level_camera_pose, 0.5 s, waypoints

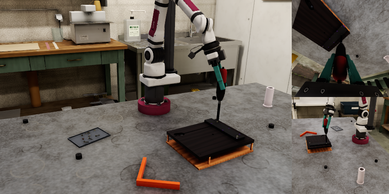R 305 315 1007, 34 93 -15, 40 0 92, 34. Camera 537, 0 34 94, 100 0 0
R576579502534593485540500592034

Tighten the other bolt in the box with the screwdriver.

R578575498534593485541500591000
